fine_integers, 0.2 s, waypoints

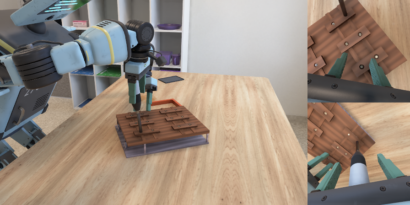R 570 -100 974, -7 4 -100, -3 -100 -4, 84. L 539 47 858, 9 -51 -86, -94 24 -24, 52. Base. Camera 837 -894 1286, -24 90 -38, 97 25 -1
56992,-9962,97447,-30957,510,1098,8392,53850,4662,85771,16659,-22727,6984,5184,0,0,0

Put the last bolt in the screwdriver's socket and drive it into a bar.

57014,-9966,97374,-30950,504,1100,8392,53032,4719,85737,14591,-26117,4843,5184,-9,14,4
